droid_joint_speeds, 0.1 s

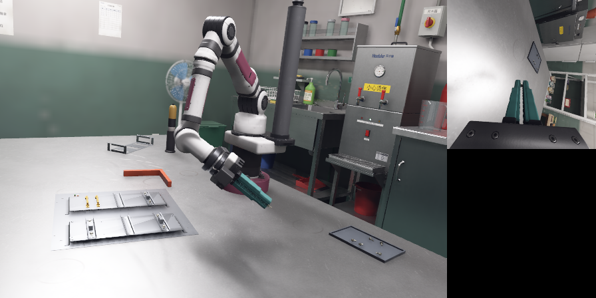R joints -25 47 117 39 75 -85, 161 283 78, -62 57 -54, -27 49 83, 4. Camera 711 862 376, -57 -79 -22, -82 56 10

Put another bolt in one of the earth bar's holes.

[0.51, -0.14, -0.19, -0.56, 0.02, -0.71, 1.00]
